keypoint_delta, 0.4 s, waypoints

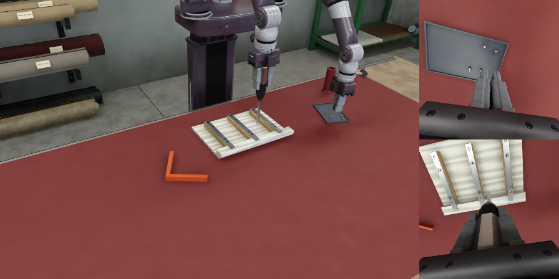R 182 562 1119, 1 100 -1, 88 0 48, 33. L 509 724 1244, -1 100 -1, 22 -1 -98, 8. Base. Camera 1543, 1 58 81, 100 -1 0

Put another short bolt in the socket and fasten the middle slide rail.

R500499500529500516470500484 L503502497501500500507499510
